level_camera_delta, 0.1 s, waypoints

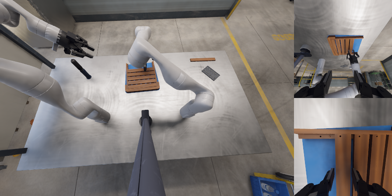R -21 752 596, 1 99 -12, 10 -12 -99, 42. L -352 459 484, 71 70 4, -6 0 100, 53. Camera 800, 0 93 36, 100 0 0

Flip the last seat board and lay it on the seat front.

R500500500500500501501 L500499500500500498500
